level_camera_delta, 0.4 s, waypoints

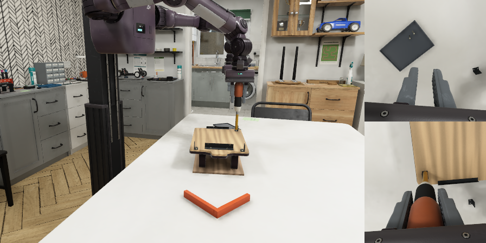R 228 178 1057, 0 100 -1, -99 0 11, 34. L 249 168 1350, 0 100 0, -41 0 -91, 20. Base. Camera 395, 0 25 97, 100 -1 0

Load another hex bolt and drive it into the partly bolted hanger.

R499502499500500500466 L500500500 B500500500
